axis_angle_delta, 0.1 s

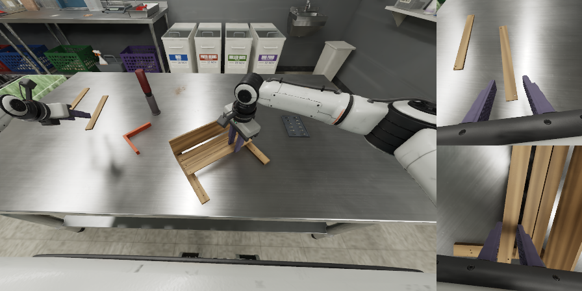R 516 -50 46, 10 6 -99, 82 57 12, 30. L 642 643 71, 69 16 -70, 23 -97 0, 56. Base. Head 2 51. Camera 146 2 498, 63 2 -78, 3 -100 0

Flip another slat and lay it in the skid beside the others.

right position: 0.6 0.4 -0.7; rotation: -0.03 1.00 0.00 0.5; gripper: 2.4
left position: 0.0 0.0 0.0
base: 0.0 0.0 0.0
